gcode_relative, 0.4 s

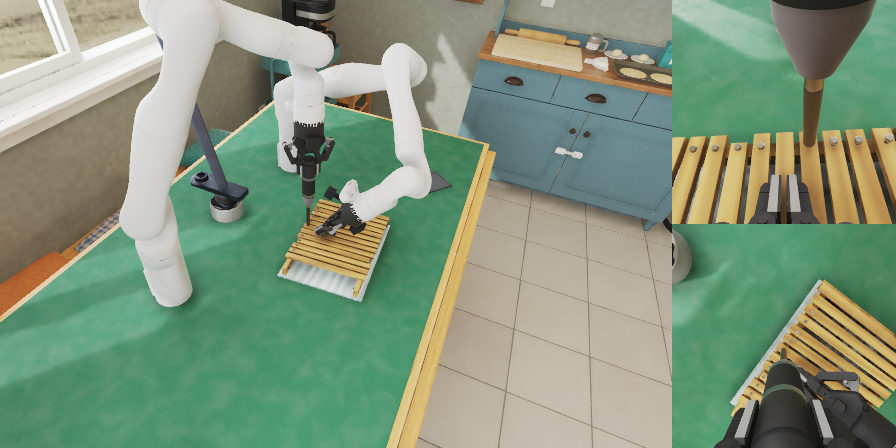R 277 18 256, 0 0 -100, 77 64 0, 36. L 334 -2 71, -70 -12 -70, -8 99 -10, 4. Camera 678 -801 889, -26 69 -67, 92 40 5

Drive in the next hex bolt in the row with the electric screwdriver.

T1 G91 G1 X-0.2 Y-0.3 Z-4.0 A0.0 B0.0 C0.0 S25.9
T2 G91 G1 X0.0 Y0.0 Z0.0 A0.0 B0.0 C0.0 S6.9
